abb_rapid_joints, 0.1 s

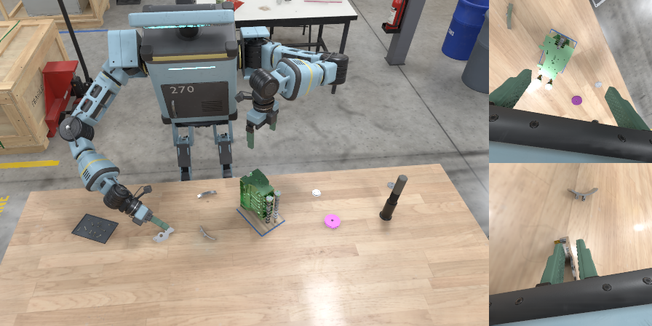R joints 64 42 -74 80 -68 33 -125, 535 -143 39, 28 75 -60, 67 30 68, 19. L joints 121 51 -86 114 -76 100 -70, 420 230 362, 0 0 -100, -71 71 0, 110. Torso joints 473. Base. Camera 1338 94 1191, -69 6 -72, 9 100 0
T_ROB_R: MoveAbsJ [64.0,42.5,-73.7,80.3,-68.4,32.8,-124.7], vmax, fine, tool0;
T_ROB_R: g_MoveTo 18.8;
T_ROB_L: MoveAbsJ [121.3,50.7,-85.9,114.0,-76.0,99.7,-70.1], vmax, fine, tool0;
T_ROB_L: g_MoveTo 110.0;
Set_torso [473.1];
Set_base [0.0,0.0,0.0];

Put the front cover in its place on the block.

T_ROB_R: MoveAbsJ [63.8,42.6,-73.9,80.7,-68.6,32.5,-124.4], vmax, fine, tool0;
